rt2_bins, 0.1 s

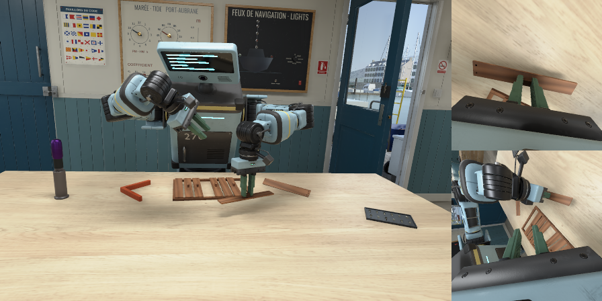R 576 -19 1034, -32 68 -66, 64 -35 -68, 24. L 583 133 828, 1 0 -100, 39 -92 0, 17. Base. Camera 1498 -50 1194, -97 11 -23, 10 99 4

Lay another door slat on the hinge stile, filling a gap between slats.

0 128 128 128 128 128 128 200 114 118 129 128 128 152 255 128 128 128
